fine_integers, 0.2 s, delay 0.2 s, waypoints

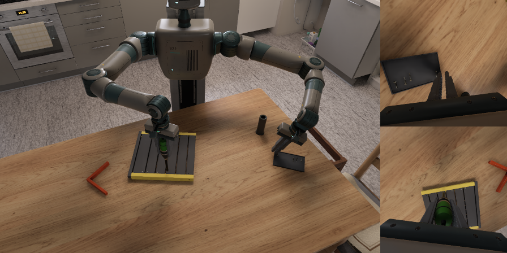R 665 -61 184, 0 0 -100, -34 -94 0, 37. L 514 468 32, -10 -33 -94, -25 -90 35, 10. Base. Camera 1431 92 1114, -70 -4 -71, -4 100 -2
66462,-6102,18409,-30923,5456,79,3664,51409,46765,3214,27660,-3781,-756,1008,0,0,0

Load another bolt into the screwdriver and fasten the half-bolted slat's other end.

66443,-6142,17566,-30918,5620,51,2668,51392,46775,3221,27659,-3777,-757,1007,1,-2,-4
